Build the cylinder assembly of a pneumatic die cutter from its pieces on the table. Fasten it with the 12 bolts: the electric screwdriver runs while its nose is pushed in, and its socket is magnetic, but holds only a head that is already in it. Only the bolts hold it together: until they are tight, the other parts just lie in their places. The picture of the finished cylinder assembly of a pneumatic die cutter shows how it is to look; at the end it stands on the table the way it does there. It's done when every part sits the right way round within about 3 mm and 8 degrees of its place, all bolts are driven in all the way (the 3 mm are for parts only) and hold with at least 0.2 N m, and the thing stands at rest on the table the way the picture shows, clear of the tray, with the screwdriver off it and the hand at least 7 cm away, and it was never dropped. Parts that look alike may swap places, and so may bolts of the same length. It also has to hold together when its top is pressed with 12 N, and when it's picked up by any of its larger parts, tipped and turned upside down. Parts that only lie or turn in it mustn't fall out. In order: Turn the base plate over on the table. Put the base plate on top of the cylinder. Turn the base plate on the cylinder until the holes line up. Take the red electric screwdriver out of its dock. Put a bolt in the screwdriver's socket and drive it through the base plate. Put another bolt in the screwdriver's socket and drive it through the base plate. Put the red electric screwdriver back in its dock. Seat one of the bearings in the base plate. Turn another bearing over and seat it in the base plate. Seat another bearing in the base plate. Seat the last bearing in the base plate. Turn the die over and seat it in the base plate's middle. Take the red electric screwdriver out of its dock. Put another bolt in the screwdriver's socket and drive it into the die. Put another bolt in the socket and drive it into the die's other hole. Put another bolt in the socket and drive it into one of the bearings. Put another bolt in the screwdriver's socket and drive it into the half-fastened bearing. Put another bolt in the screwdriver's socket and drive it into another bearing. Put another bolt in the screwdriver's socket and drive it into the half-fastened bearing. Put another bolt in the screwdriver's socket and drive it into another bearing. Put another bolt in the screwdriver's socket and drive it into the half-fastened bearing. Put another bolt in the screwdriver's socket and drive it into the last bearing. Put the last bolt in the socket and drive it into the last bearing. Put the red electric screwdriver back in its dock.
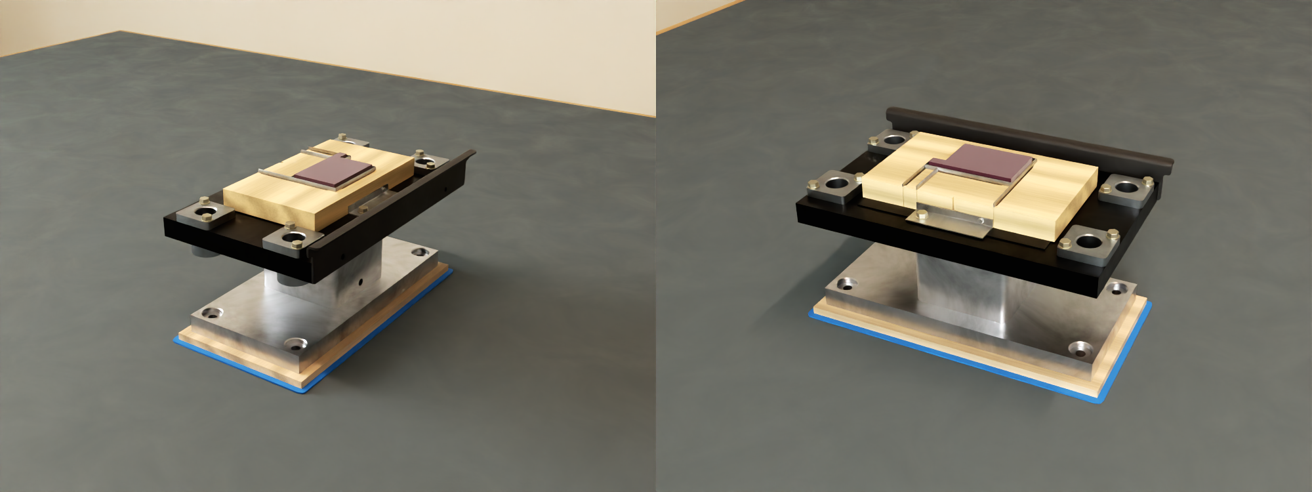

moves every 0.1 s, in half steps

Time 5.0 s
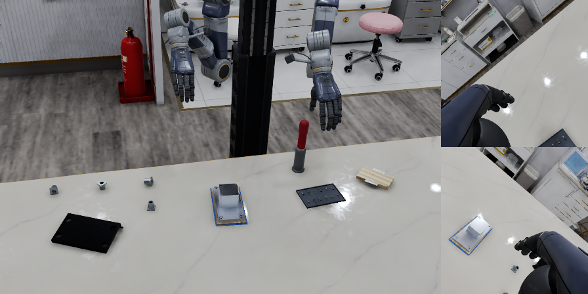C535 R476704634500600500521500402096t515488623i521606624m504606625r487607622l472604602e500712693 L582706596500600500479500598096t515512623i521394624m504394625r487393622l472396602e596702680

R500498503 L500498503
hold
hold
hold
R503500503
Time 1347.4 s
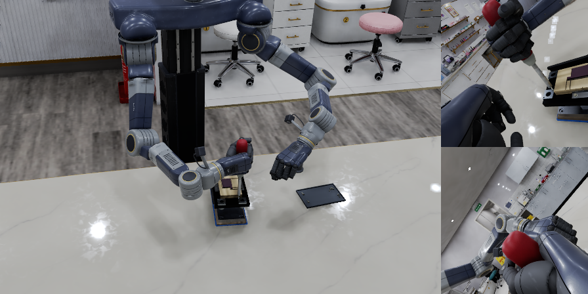C535 R525720580529490595595492471000t535562603i520535571m506536568r491532563l478531560e439737601 L552749568479596480569529567005t518468606i518438608m506457574r490460566l478461560e596713669

hold
Rm500509488
hold
hold
hold
Ri503510483
hold
hold
hold
hold
hold
Rr498511491
Rm499509488
hold
hold
hold
hold
Rm500509488
hold
Rr499512492
hold
Rm501509488
Ri502510484
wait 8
Rm500509488
hold
Rr499511491
hold
hold
hold
hold
hold
hold
hold
Rr499512492
Ri501510483l499511489
hold
Rm499509488
hold
hold
hold
Ri503510484
Rl500510488
Rm500509488
hold
hold
Rm501509488
hold
hold
Rr499511491
hold
hold
hold
hold
hold
hold
hold
Rm500509488
hold
R499496501
R499494501
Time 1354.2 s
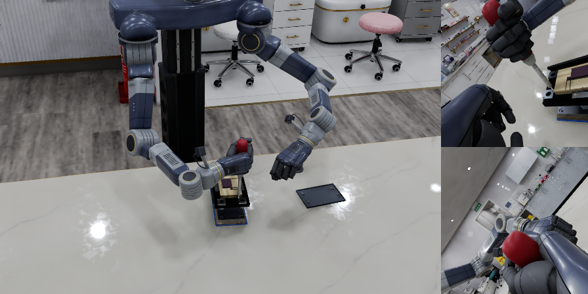C535 R525720580529490595595492471000t535563603i520535571m506536568r491532563l478531560e439737601 L552749568479596480569529567005t518468606i518438608m506457574r490460566l478461560e596713669

R497490500
hold
R497492503
Rr498512492
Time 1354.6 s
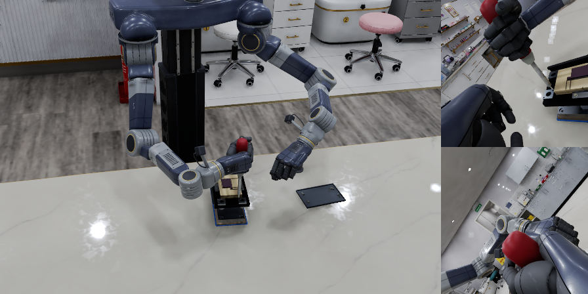C535 R525719580529489595595492471000t535563603i520535571m506536568r491532563l478531560e439737601 L552749568479596480569529567005t518468606i518438608m506457574r490460566l478461560e596713669

hold
Rm499509489
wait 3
Rm500509488
Ri501510483
Rr499511492
Rm501509488
hold
hold
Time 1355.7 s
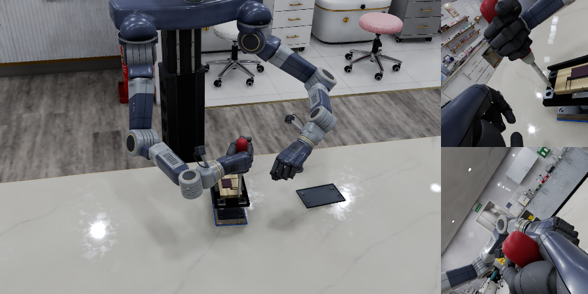C535 R525719580529489595595492470000t535563603i519535571m506536568r491532563l478531560e439737601 L552749568479596480569529567005t518468606i518438608m506457574r490460566l478461560e596713669

Ri503510483
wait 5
Rr500511491
hold
hold
hold
Rm500509488
hold
Rr499512492
hold
hold
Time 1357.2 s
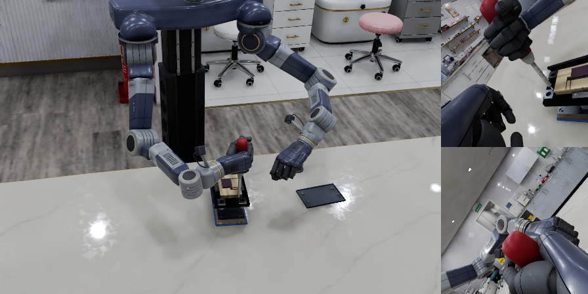C535 R525719580529489595595492470000t535563603i520535571m506536568r491532563l478531560e439737601 L552749568479596480569529567005t518468606i518438608m506457574r490460566l478461560e596713669

Rr498511492
hold
hold
Ri502510484
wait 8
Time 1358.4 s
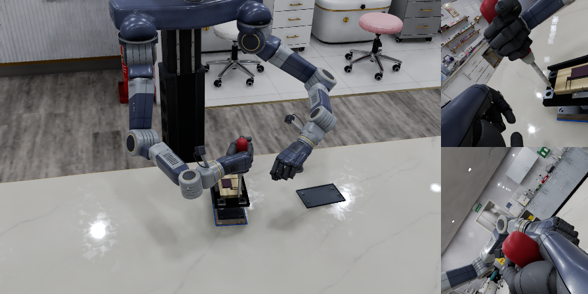C535 R525719580529489595595492470000t535563603i520535571m505536568r491532563l478531560e439737601 L552749568479596480569529567005t518468606i518438608m506457574r490460566l478461560e596713669

hold
hold
hold
Rr499511491
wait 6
